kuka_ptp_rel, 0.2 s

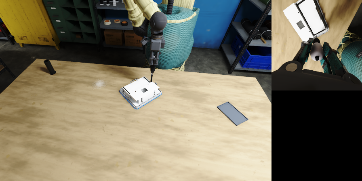R joints 154 11 55 113 -31 -64 134, 515 101 219, 0 -1 -100, -93 -37 1, 33. Torso joints 394. Base. Camera 1216 382 750, -59 -34 -73, -50 87 -1

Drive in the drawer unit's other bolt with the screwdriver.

PTP_REL {A1 -0.06, A2 -0.05, A3 -0.12, A4 0.13, A5 -0.06, A6 0.22, A7 0.00}
GRIP(22.8)
